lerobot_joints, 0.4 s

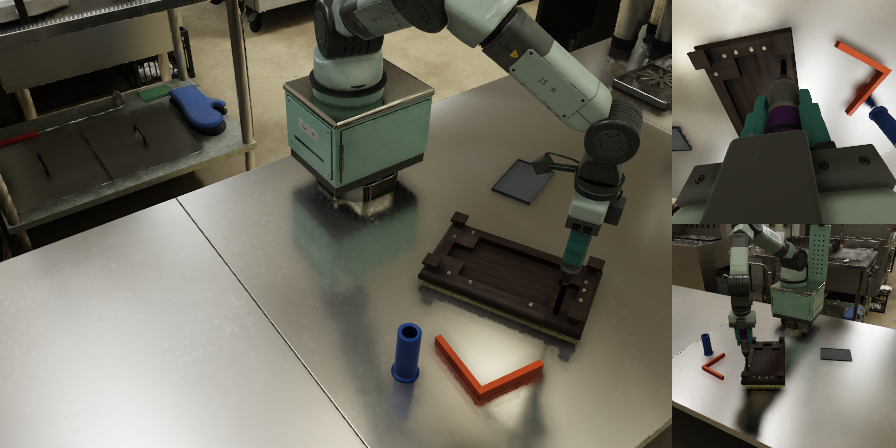R joints 17 55 39 82 -39 56 4, 570 30 188, 2 0 -100, 46 -89 1, 33. Camera 972 -709 882, -63 42 -65, 56 83 0
{"j1.pos": 16.8, "j2.pos": 55.3, "j3.pos": 39.0, "j4.pos": 81.7, "j5.pos": -38.8, "j6.pos": 56.1, "j7.pos": 4.3, "grip.pos": 35}

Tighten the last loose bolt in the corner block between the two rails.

{"j1.pos": 17.0, "j2.pos": 55.3, "j3.pos": 39.2, "j4.pos": 82.0, "j5.pos": -39.0, "j6.pos": 56.0, "j7.pos": 3.2, "grip.pos": 25}
